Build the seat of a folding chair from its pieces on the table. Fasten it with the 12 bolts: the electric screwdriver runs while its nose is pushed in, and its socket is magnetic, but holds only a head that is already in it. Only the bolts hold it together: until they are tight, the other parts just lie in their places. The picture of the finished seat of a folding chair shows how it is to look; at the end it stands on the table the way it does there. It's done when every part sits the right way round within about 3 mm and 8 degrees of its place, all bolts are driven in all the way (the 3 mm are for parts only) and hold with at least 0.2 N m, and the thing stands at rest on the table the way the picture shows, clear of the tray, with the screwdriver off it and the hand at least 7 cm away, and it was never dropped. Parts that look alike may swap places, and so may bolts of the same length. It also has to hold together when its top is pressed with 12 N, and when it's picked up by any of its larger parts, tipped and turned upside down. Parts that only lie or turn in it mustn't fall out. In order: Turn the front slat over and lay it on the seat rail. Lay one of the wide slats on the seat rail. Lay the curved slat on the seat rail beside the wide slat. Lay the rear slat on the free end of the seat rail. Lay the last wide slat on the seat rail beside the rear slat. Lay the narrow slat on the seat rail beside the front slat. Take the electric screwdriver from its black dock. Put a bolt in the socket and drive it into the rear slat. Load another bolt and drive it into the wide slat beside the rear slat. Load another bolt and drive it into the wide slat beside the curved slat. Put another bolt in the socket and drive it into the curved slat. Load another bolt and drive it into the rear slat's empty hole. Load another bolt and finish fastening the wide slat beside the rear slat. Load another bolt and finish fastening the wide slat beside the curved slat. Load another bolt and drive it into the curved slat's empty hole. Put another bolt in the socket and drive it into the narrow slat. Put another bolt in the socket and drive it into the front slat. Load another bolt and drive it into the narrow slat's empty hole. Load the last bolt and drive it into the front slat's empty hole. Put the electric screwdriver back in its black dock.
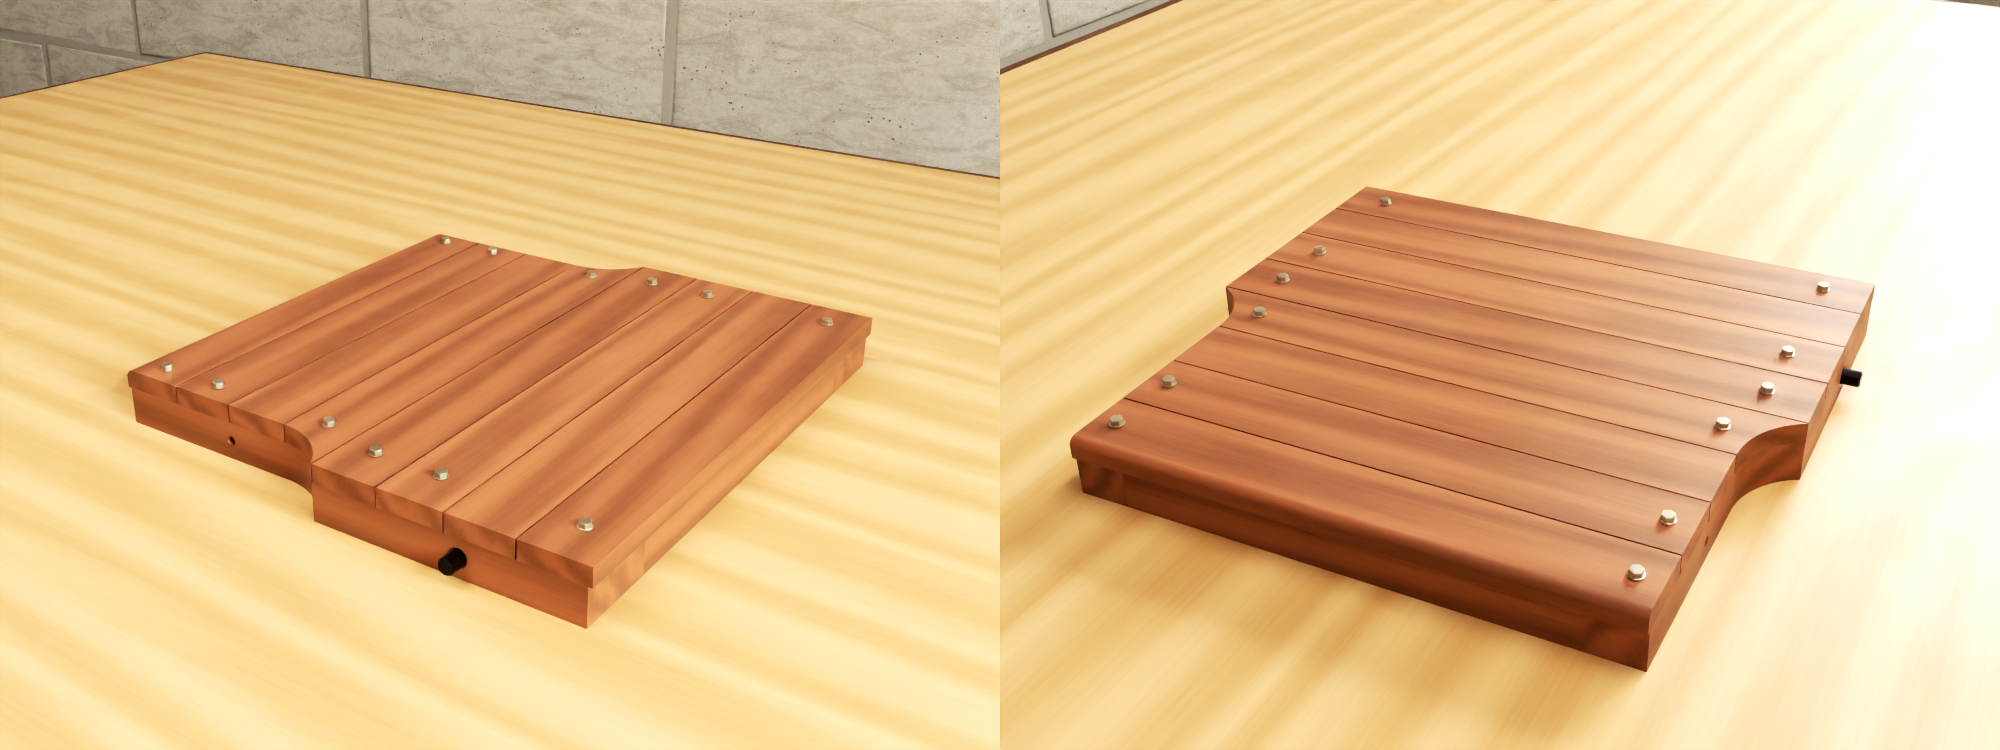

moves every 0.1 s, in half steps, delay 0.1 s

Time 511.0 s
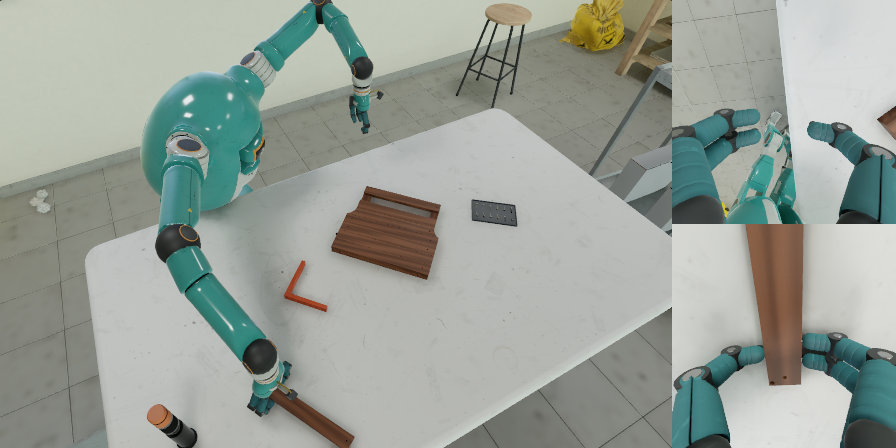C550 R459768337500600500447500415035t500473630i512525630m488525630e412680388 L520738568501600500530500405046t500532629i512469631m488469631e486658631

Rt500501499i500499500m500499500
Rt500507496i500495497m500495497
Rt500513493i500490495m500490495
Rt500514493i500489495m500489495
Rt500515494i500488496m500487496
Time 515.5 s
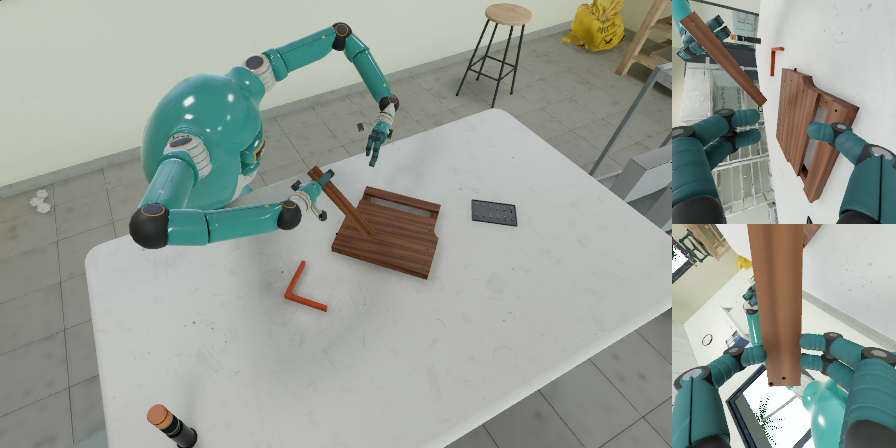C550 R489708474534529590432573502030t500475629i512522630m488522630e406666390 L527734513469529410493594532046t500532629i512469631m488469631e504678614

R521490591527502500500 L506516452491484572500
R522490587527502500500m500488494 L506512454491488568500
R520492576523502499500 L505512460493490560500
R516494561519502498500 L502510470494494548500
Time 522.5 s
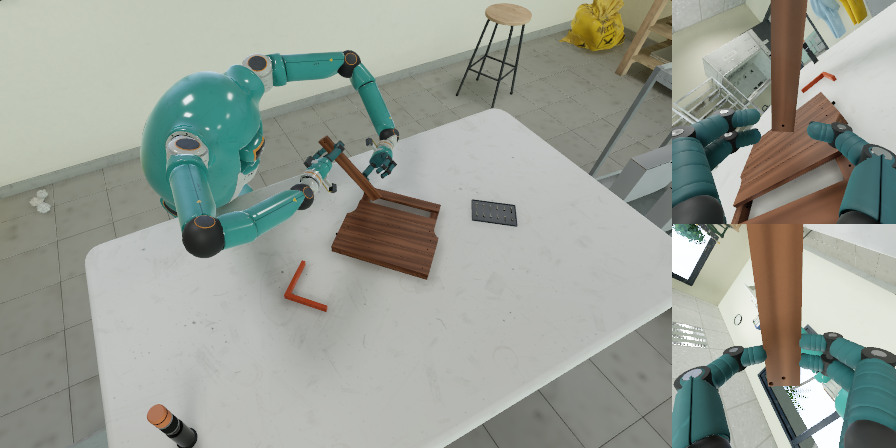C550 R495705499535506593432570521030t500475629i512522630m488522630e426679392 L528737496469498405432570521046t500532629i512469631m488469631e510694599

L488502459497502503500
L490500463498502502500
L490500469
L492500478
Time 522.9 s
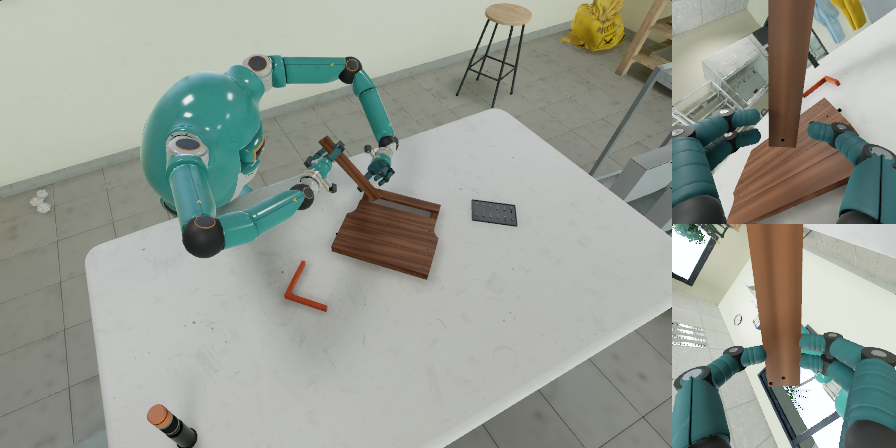C550 R495705499535506593432570521030t500475629i512522630m488522630e426679392 L525737488467496406431570521046t500532629i512469631m488469631e511697593

L493498484
L494498489
L497500493
L498500498
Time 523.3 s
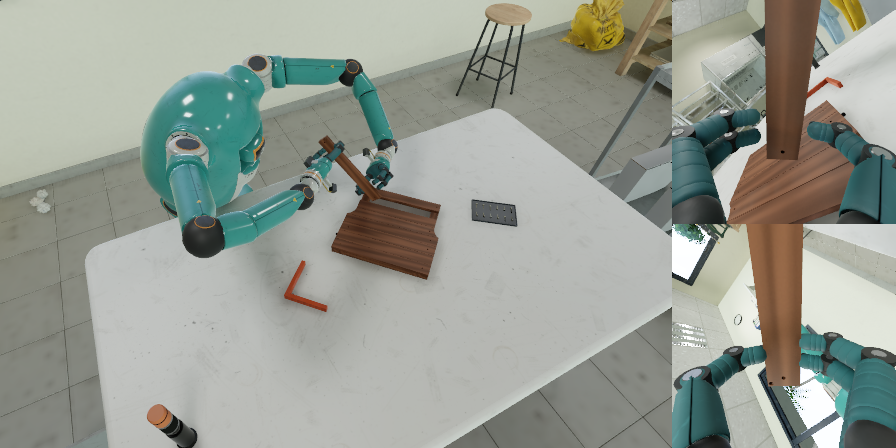C550 R495705499535506593432570521030t500475629i512522630m488522630e426679392 L524737484467496406431570521046t500532629i512469631m488469631e511697592

hold
L500500500t500497500i500505500m500505500
hold
Lt500493500i500505500m500505500
Li500505500m500505500
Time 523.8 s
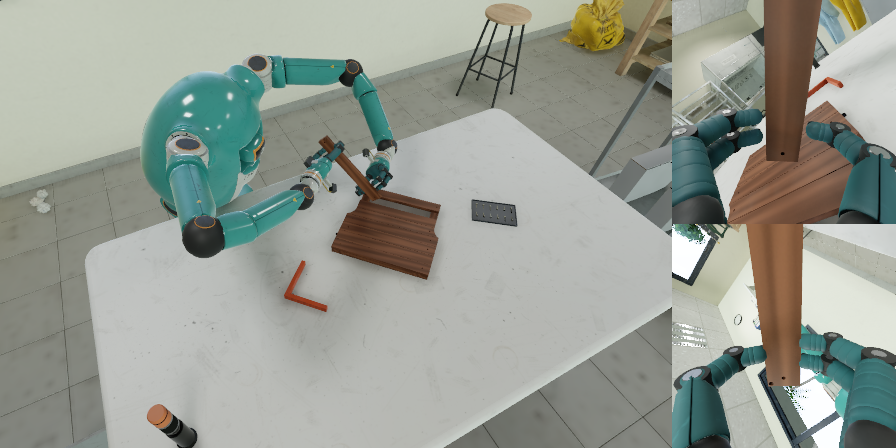C550 R495705499535506593432570521030t500475629i512522630m488522630e426679392 L524737484467496406431570521039t500529629i512473631m488473631e511697592

Li500505500m500505500
Lt500503500i500505500m500502500
Lt500498498i500503498m500503498
Lt500491495i500507496m500507496
Lt500485493i500510495m500511495
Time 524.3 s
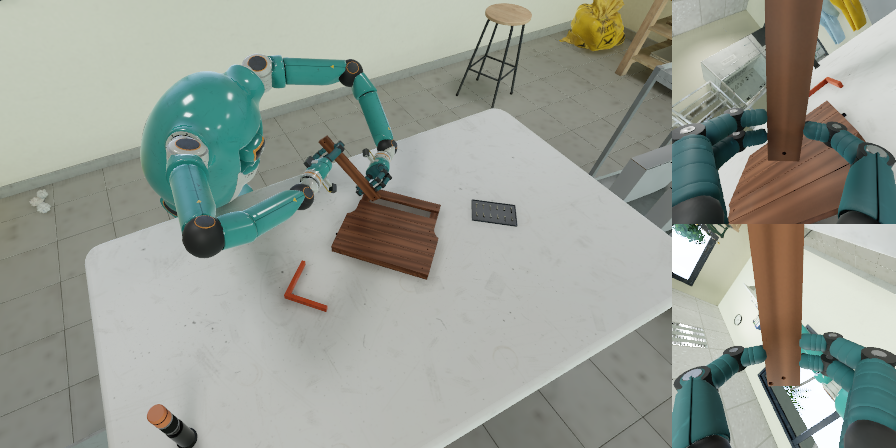C550 R495706499535506593432570521030t500475629i512522630m488522630e426679392 L524737484467496406431570521033t500527629i512477630m488477630e511697592

hold
Lt500485494i500512495m500512496
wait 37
Li500512496
hold
hold
hold
hold
hold
Rt500508497i500493497m500493497
Rt500501500i500499500m500499500
Rt500499500i500501500m500501500
Rt500498500i500502500m500502500
Rt500497500i500503500m500503500
Rt500494500i500507500m500507500 Li500512495
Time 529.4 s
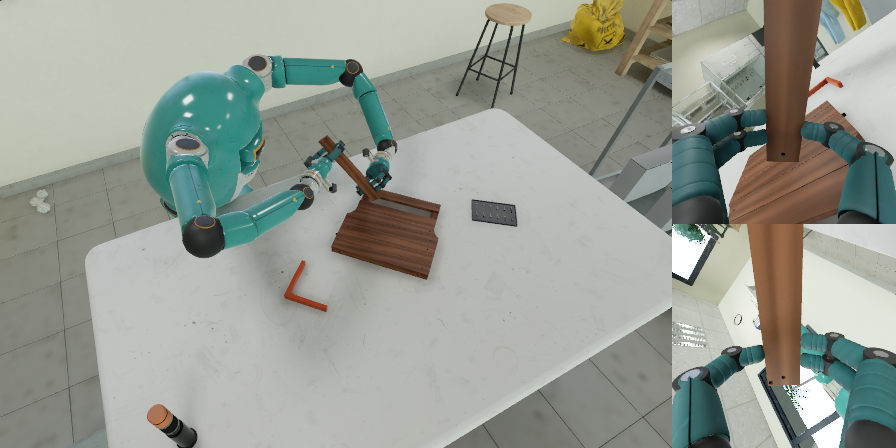C550 R495705499535506593432570521035t500472630i512524630m488524630e426679392 L524737484467496406431570521030t500525629i512477630m488477630e511697592

Ri500507500m500507500
Rt500497500i500505500
hold
Rt500501500
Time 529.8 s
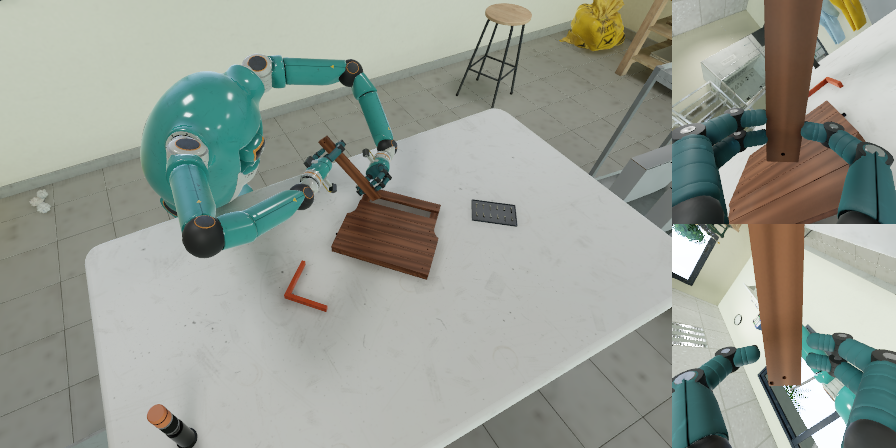C550 R495705499535506593432571521047t500467630i512531631m488531630e426679392 L524737484467496406431570521030t500525629i512477630m488477630e511697592

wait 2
R498500498
R496500491
R492500480
R488498469
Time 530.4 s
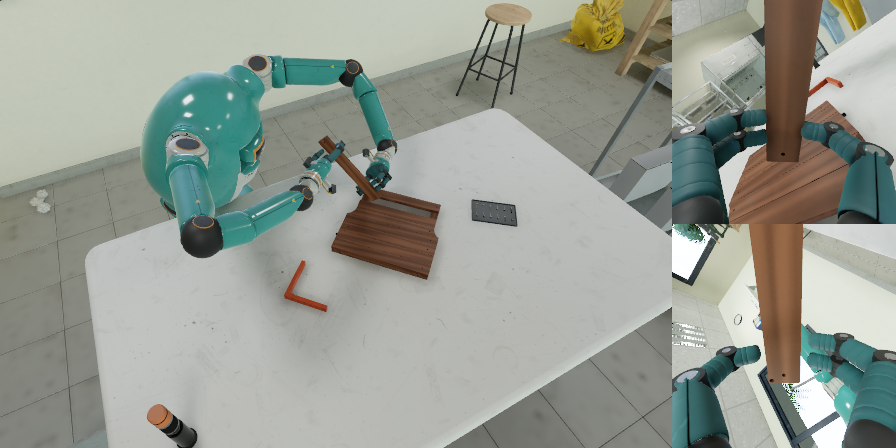C550 R494706497535506593432571521046t500468630i512531631m488531630e424678391 L524737484467496406431570521030t500525629i512477630m488477630e511697592

R484498460496500501500 L500500500498500498500
R483502447491500502500 L502500500500500492500
R481510439483498504500 L502500502500502480500
R480518432472498506500 L502500502501502467500
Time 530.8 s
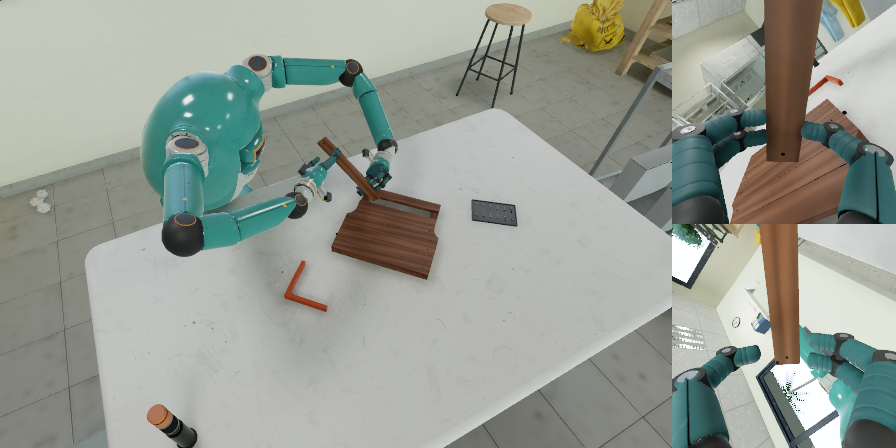C550 R491706487535510593432571518046t500468630i512531631m488531630e417674390 L524737484466497406435573521030t500525629i512477630m488477630e511697592

R481524428461498508500 L502502502501502457500
R480532424451496510500 L503502505503504449500e503470505
R480538422444496512500e460466506 L503502505502506443500m500512496
R483540419442496514500 L505500505502506441500
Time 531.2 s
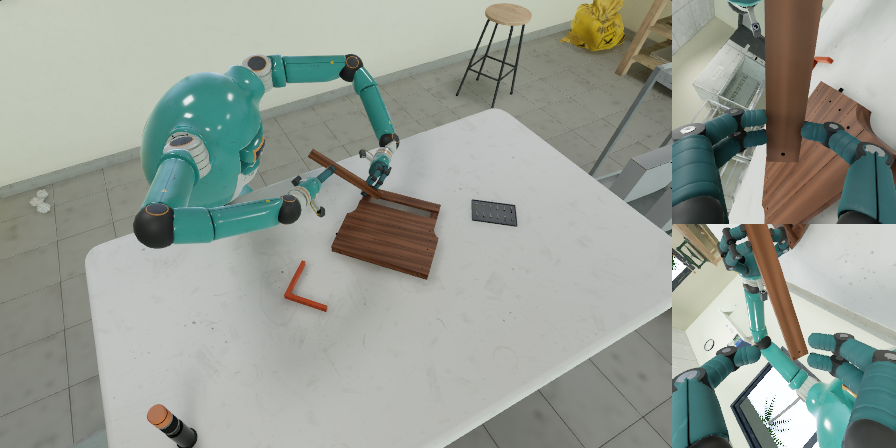C550 R486714469531545584426567492046t500468630i512531631m488531630e403665390 L524738485465512407469592524030t500525629i512477630m488477630e511691593

R485538419439494516500 L505498505502508441500
R483542419439494516500 L503506507502510443500
R483542419439494516500 L503504505502512443500
R483542419441492518500 L503502505502516443500
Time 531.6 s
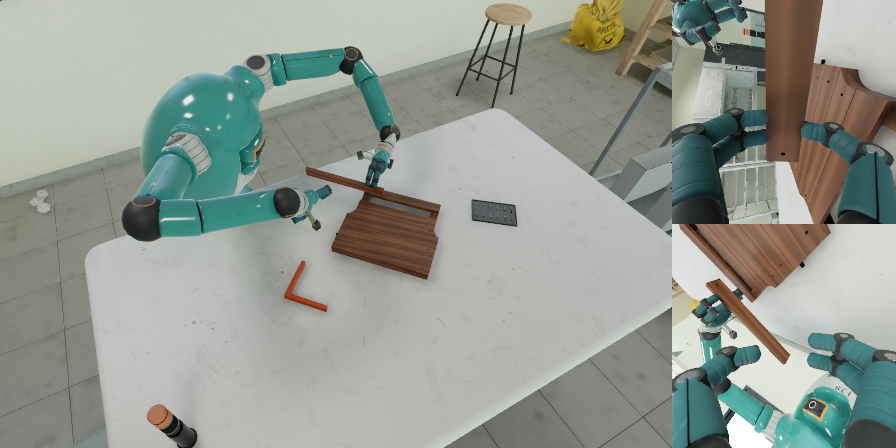C550 R482723451522579557421549463046t500468630i512531631m488531630e401661391 L525739487468528410513596525030t500525629i512477630m488477630e511686595

R484542421441492518500 L503500507504518444500
R482542424443490518500 L503502507504518444500
R480538430447490517500e529496506 L503502507504520446500
R483534439451492516500 L503502505506522446500
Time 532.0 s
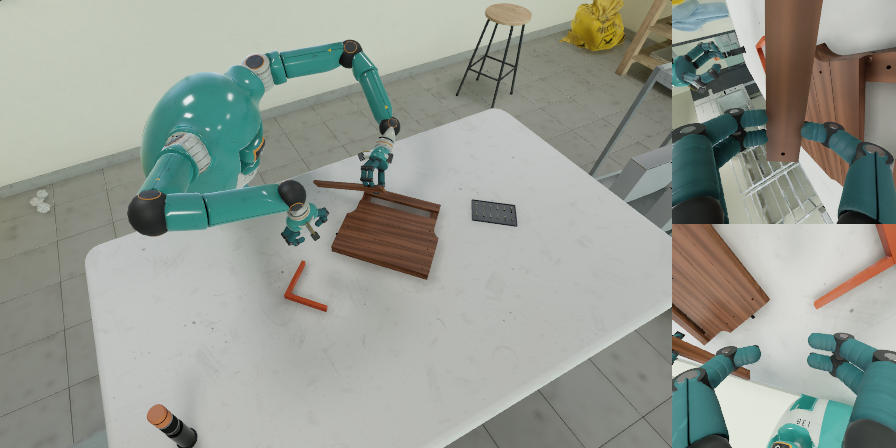C550 R478732433508597522419519444046t500468630i512531631m488531630e406659392 L526740488471543415554581522030t500525629i512477630m488477630e510680595

R488530452462494514500 L503502505507524448500e497464487
R493520468474494509500e523494505 L505502505507528448500i500513494
R496512481485496505500 L505508507505532448500t500485492i500515493e498468483
R495510493493498505500 L499514506507532448500i500513495
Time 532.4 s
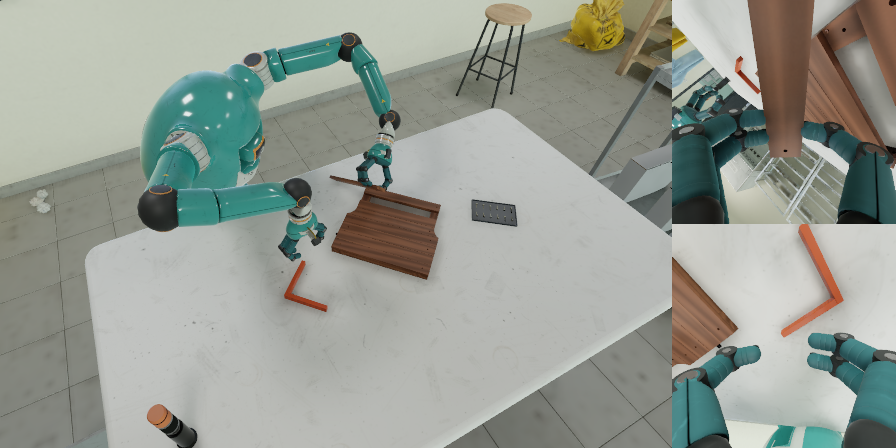C550 R475738425500600501421501439046t500468630i512531631m488531630e411658393 L527742490473558423584553511030t500525629i512477629m488478631e510674592

L504494501505532448500
L503508507508534453500
R500500500 L503504505508536455500
L501502504510538455500
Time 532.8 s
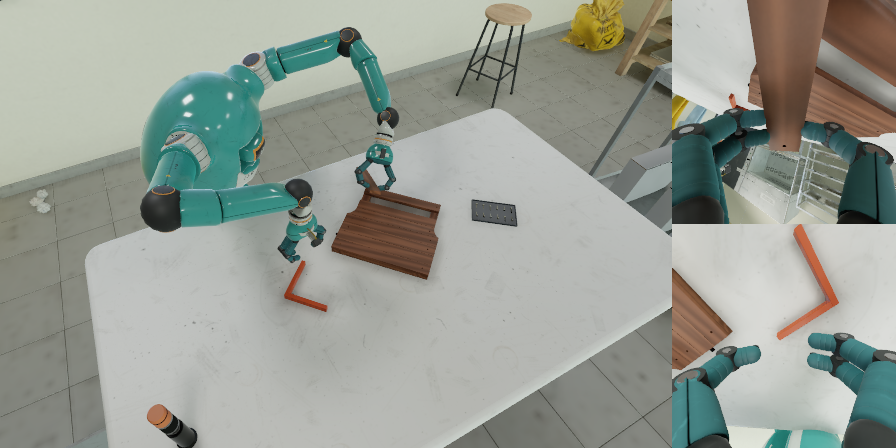C550 R476737425500600500421500439046t500468630i512531631m488531630e411657393 L528742491478569431597523493030t500525629i512477630m488478630e509668590

L501504504511538457500
L501504504511540457500
L502506502511542459500
L503506505512542462500
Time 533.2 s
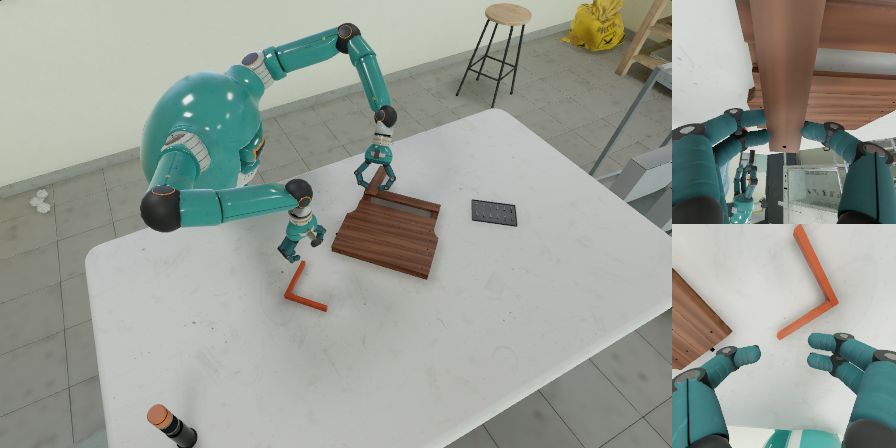C550 R476737424500600500421500439046t500468630i512531631m488531630e411657393 L528744492485581444591490460030t500525629i512477630m488478630e508662584

L503504505514544462500
L503502505514546464500
L503504505515546467500
L501508504517546469500
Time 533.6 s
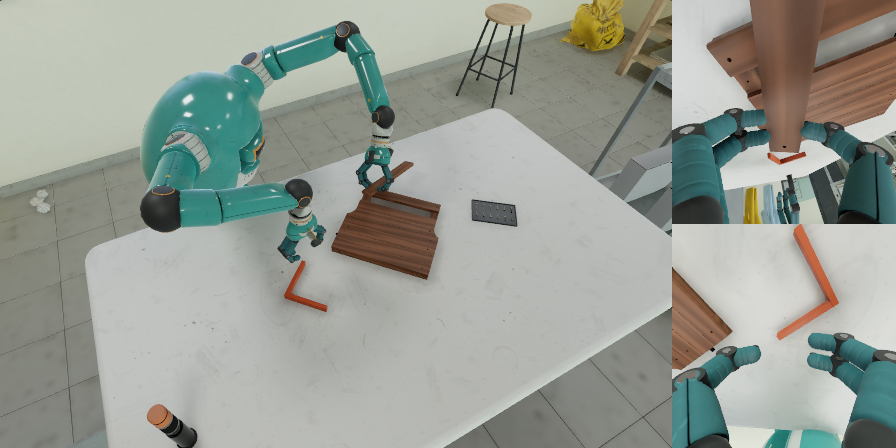C550 R475737424500600500421500439046t500468630i512531631m488531630e411657393 L529745493490589455571475434030t500525629i512477630m488478630e507659580

L502506502517548471500
L502506502518548473500
L502506502518550473500
L503506503520550476500
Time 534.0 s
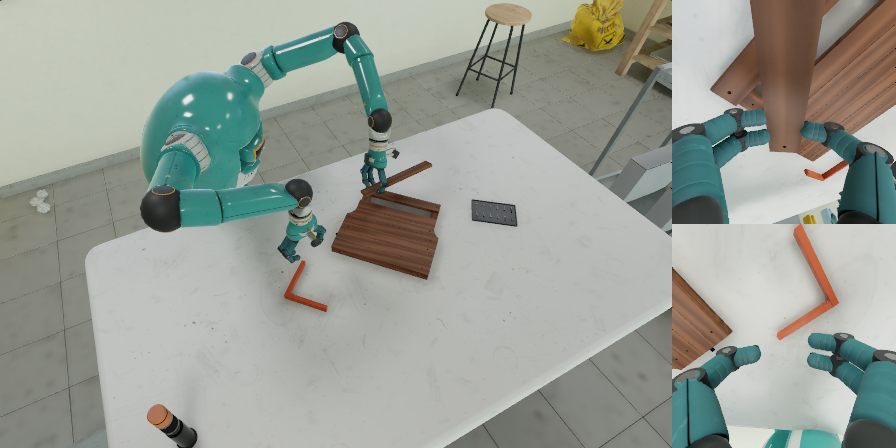C550 R476737424500600500421500439046t500468630i512531631m488531630e411657393 L529747494497596471532474409030t500525629i512477630m488478630e506656573

L503504503521550478500e492492463
L501506504521552480500
L501508504520550482500
L502510502520548484500
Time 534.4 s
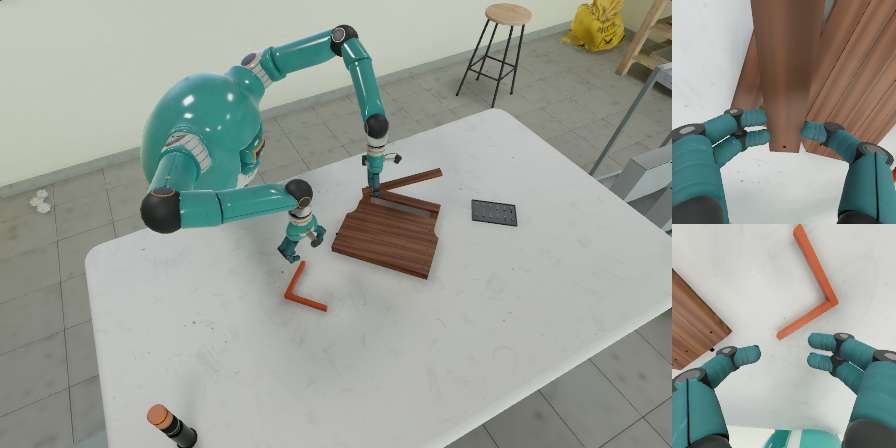C550 R475737424500600500421500439046t500468630i512531631m488531630e411658393 L530748495504599486491487401030t500525629i512477630m488478630e505656566

L501514504519542488500
L501516504514532491500
L500514502510520492500
L500514502505510495500
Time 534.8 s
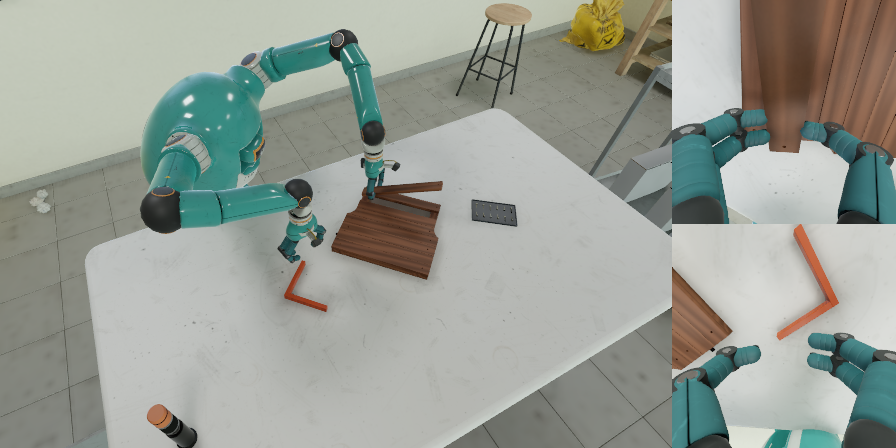C550 R476737424500600500421500439046t500468630i512531631m488531630e411658393 L531751496509599496467499406030t500525629i512477630m488478630e504657561

L500510502i500512495
hold
hold
hold
hold
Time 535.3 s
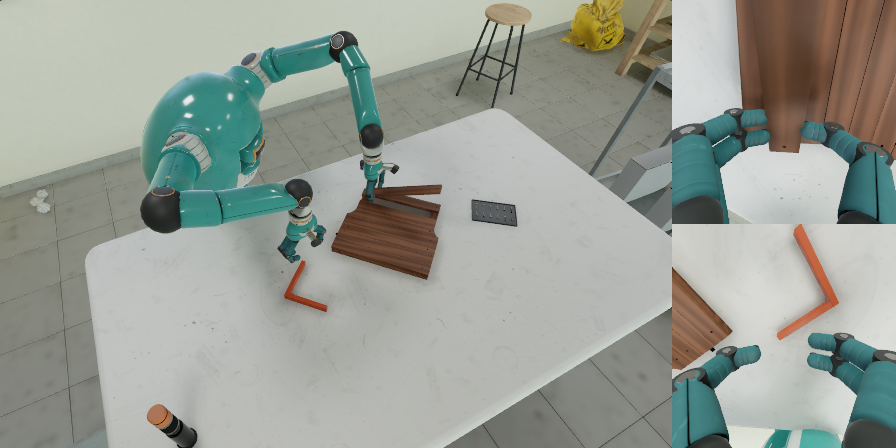C550 R476737425500600500421500439046t500468630i512531631m488531630e411658393 L530753497510599496465500406030t500525629i512477630m488478630e504657560

hold
hold
hold
hold
hold
hold
Lt500485491
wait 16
Li500512496
hold
hold
Li500513495
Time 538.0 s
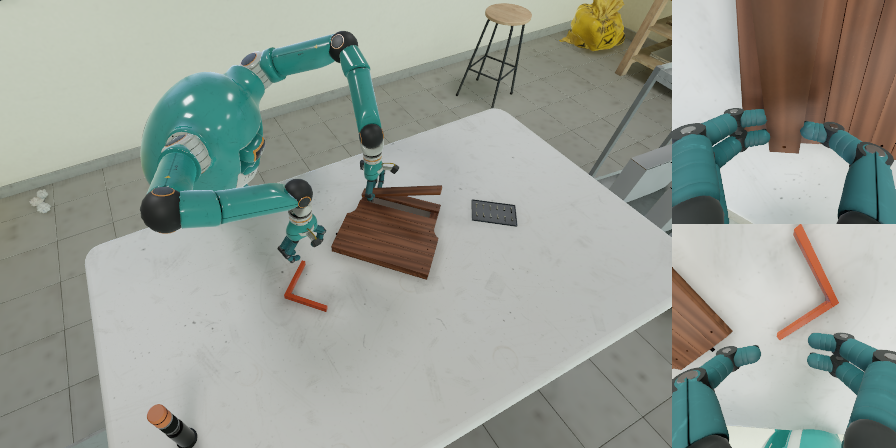C550 R476737424500600500421500439046t500468630i512531631m488531630e411658393 L530753497510599496465500406030t500525629i512477631m488478630e504657561

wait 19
Li500513494
hold
Lm500510496
hold
hold
hold
hold
hold
hold
hold
hold
hold
hold
hold
hold
L500502498502502502500
L500504498504502509500
L502506500509502514500
L502508500512502519500
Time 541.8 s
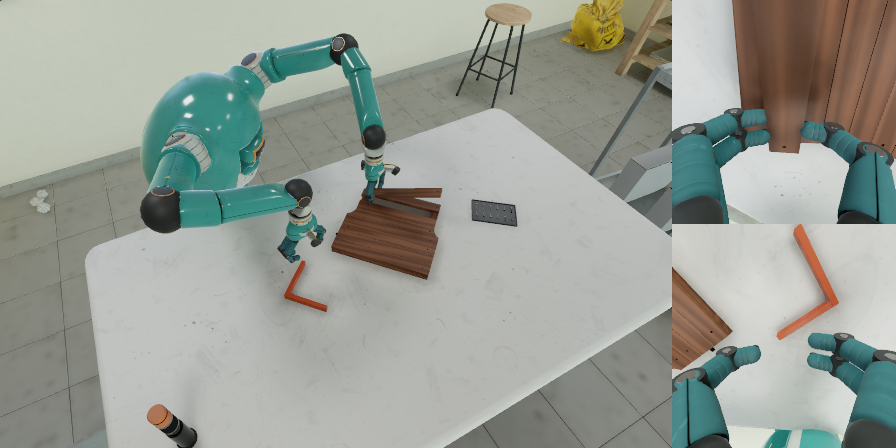C550 R476737425500600500421500439046t500468630i512531631m488531630e411658393 L531754497504600500464501407030t500525629i512477631m488478630e505661559

L500510500513502523500
L500510500513502525500
L502510500513502523500
L502512500511502523500
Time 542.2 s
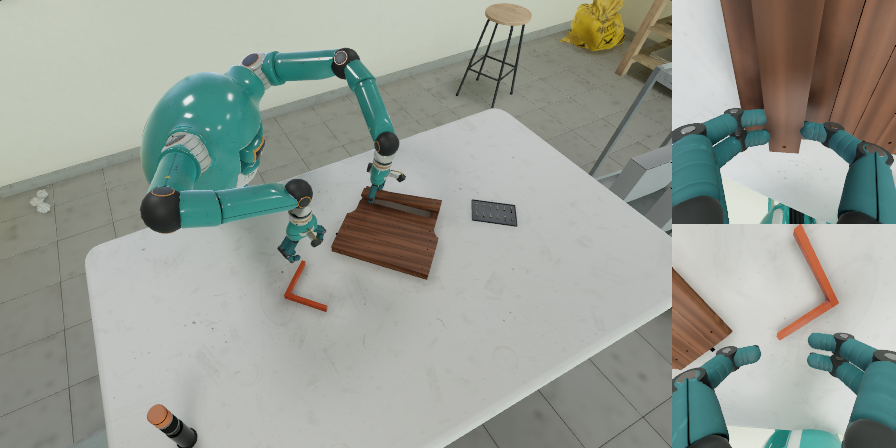C550 R476737425500600500421500439046t500468630i512531631m488531630e411658393 L530756497486599510462504407030t500525629i512477631m488478630e506670553

L502514500510502519500
L500514500509502516500
L500514500506500511500
L500512500503500507500
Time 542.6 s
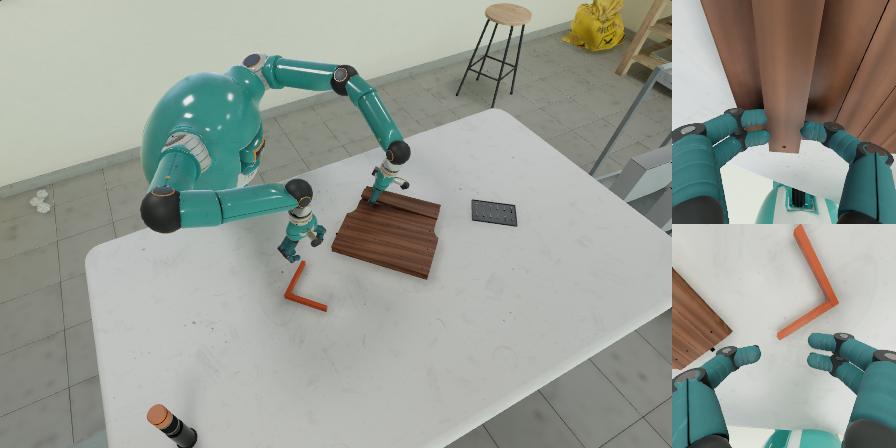C550 R476737424500600500421500439046t500468630i512531631m488531630e411658393 L530758497474595516461505408030t500525629i512477631m488478630e506678547

L500506498501500504500
L500504498502500502500
hold
hold
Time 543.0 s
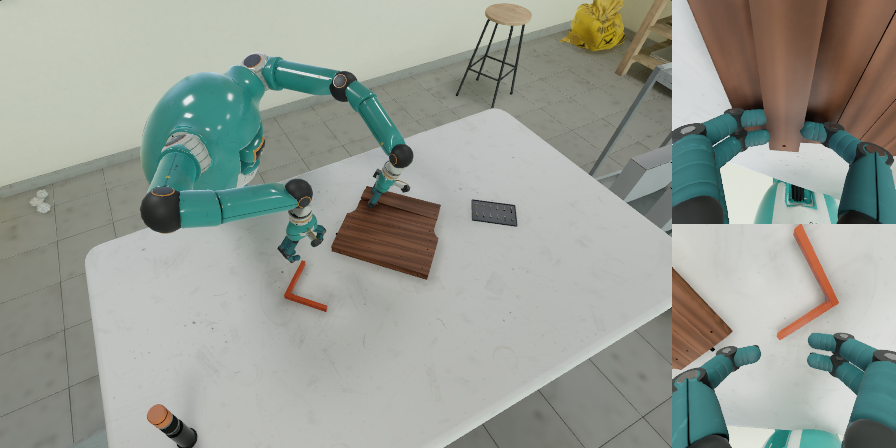C550 R475737425500600500421500439046t500468630i512531631m488531630e411658393 L530760497471594517461505408030t500525629i512477630m488478630e505682545

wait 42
L500500502t500488494i500510496m500508498
Lt500496498i500504499m500503499
Lt500501500i500499500m500499500
Lt500502500i500498500m500498500
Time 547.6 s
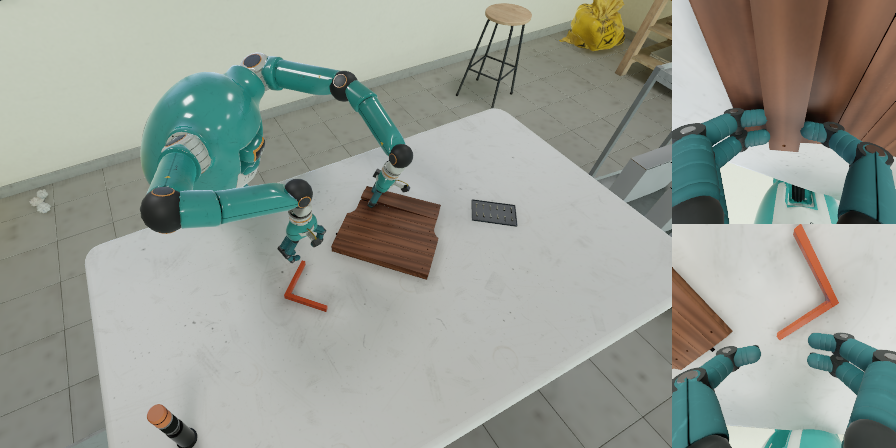C550 R476737424500600500421500439046t500468630i512531631m488531630e411658393 L530760497472594517461505408030t500525629i512477631m488479631e505681545

Lt500503500i500497500m500496500
Lt500504500i500496500m500495500
Lt500505500i500494500m500494500
Lt500503500
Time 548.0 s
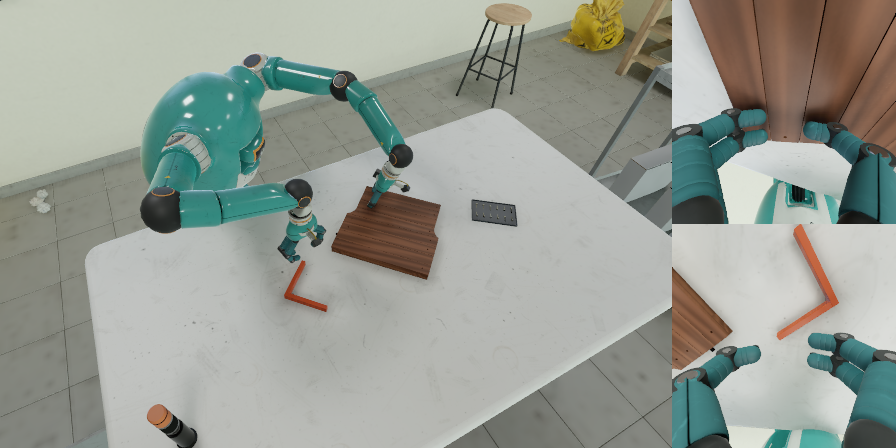C550 R476737425500600500421500439046t500468630i512531631m488531630e411658393 L530760497472594517461505408037t500529629i512474630m488475631e505681545

Lt500501500
Lt500499500i500498500
hold
hold
hold
hold
Li500500501
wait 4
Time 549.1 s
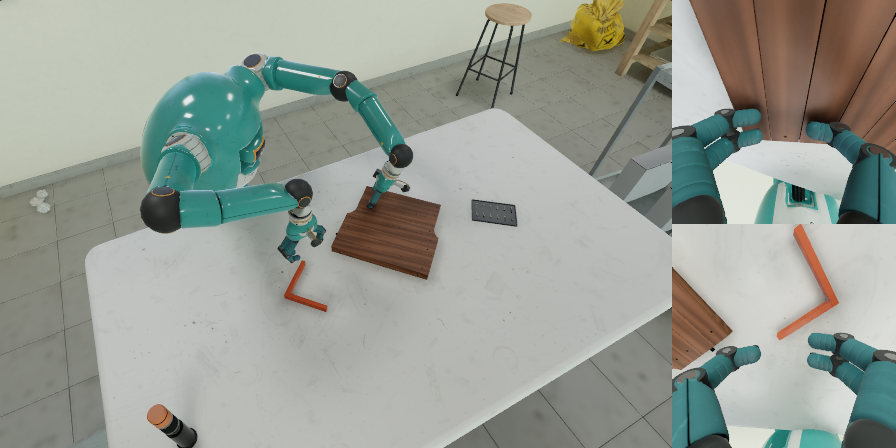C550 R475737425500600500421500439046t500468630i512531631m488531630e411658393 L530759497472594517461505408042t500530629i512471631m488471631e505681545

Li500501500
hold
hold
hold
hold
hold
hold
hold
hold
hold
Li500501500
hold
hold
hold
hold
hold
hold
hold
Li500501501
hold
hold
hold
hold
hold
hold
hold
Li500500499
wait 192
L500498500
L500494500
L500486500
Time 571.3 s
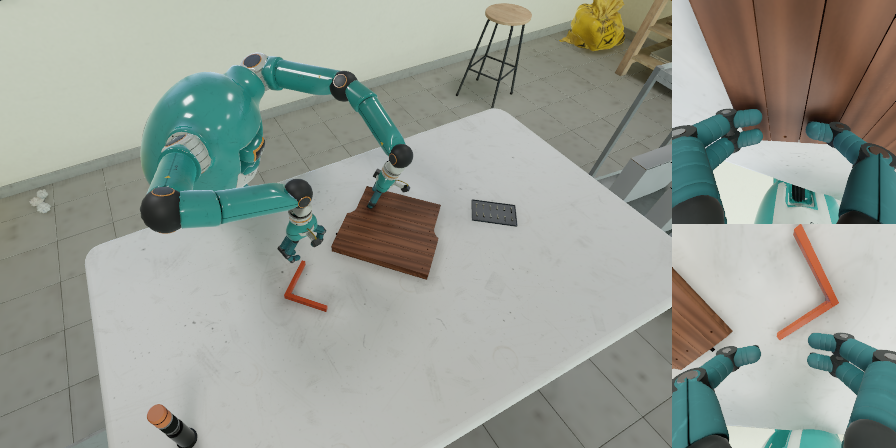C550 R476737424500600500421500439046t500468630i512531631m488531630e411658393 L530759497471594517461505408042t500530629i512471630m488471631e505681545

L500478500
L500466498
L501450496
L498444498e494464499
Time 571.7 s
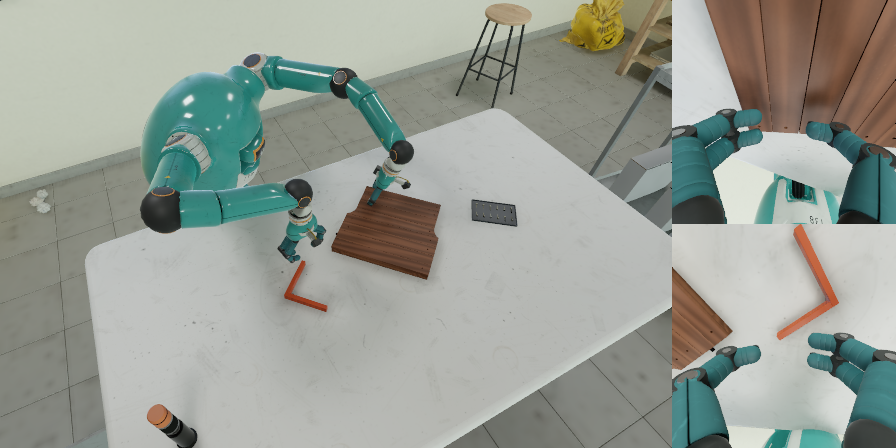C550 R476737425500600500421500439046t500468630i512531631m488531630e411658393 L530755497472594517461505408042t500530629i512471630m488471631e505679546

Re500500500 L498446500
L500456500
L500472502
L502476500
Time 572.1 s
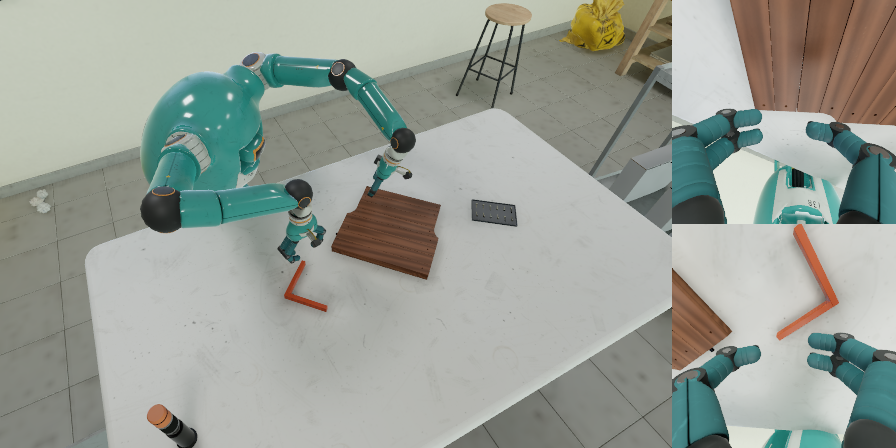C550 R475738424499600500421500439046t500468630i512531631m488531630e411658393 L530744497471594517461505408042t500530629i512471630m488471631e504672546

L500492500
L500498500
hold
hold
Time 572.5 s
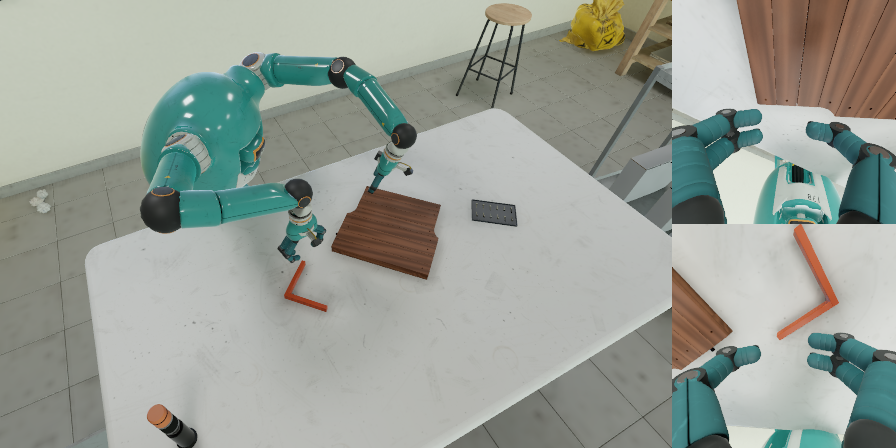C550 R476737424500600500421500439046t500468630i512531631m488531630e411658393 L530741497471594517461505408042t500530629i512471630m488471631e504671547

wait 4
Li500500501
Lt500503503i500497504m500497503
Lt500513512i500486512m500486512
Lt500528516i500470516m500470516
Lt500534512i500462511m500462511
Lt500530504i500475505m500475505
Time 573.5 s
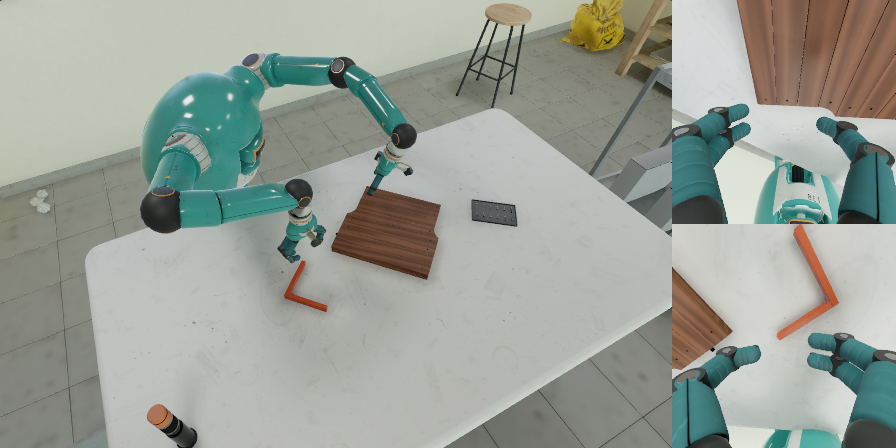C550 R476737425500600500421500439046t500468630i512531631m488531630e411658393 L530741497471594517461505408099t500557646i512441647m488441647e504671547

Li500487500m500488500
Lt500508499i500494499m500494499
hold
hold
Lm500499500
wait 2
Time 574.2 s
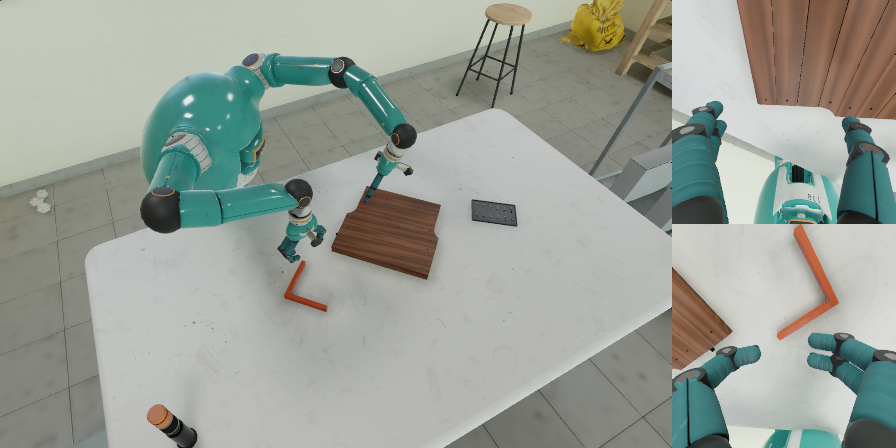C550 R476737425500600500421500439046t500468630i512531631m488531631e411658393 L530741497471594517461505408126t500575645i512426646m488426646e504671547

Rt500498503i500502503m500502503
Rt500490510i500512511m500512511
Rt500473516i500527516m500527516
Rt500465512i500534512m500534512
Rt500473506i500528505m500528505
Rt500483500
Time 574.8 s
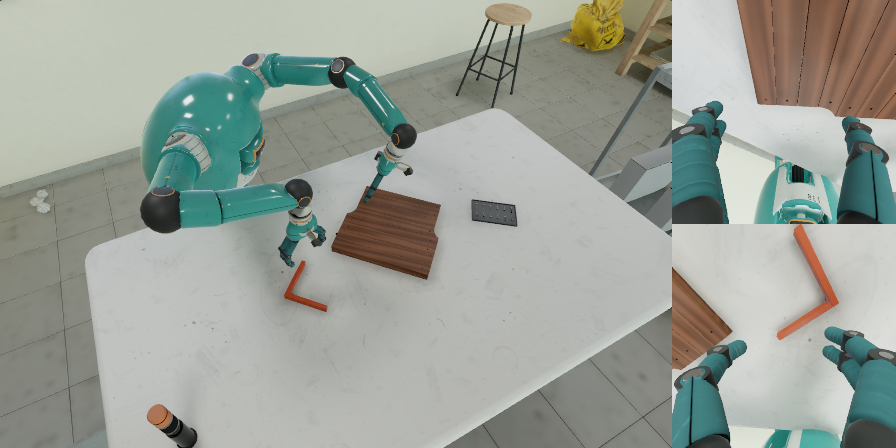C550 R476737425500600500421500439110t500437646i512564647m488564647e411658393 L530741497471594517461505408126t500575645i512426646m488426646e504671547

Rt500492499i500506500m500506500
Ri500502500m500502500
hold
hold
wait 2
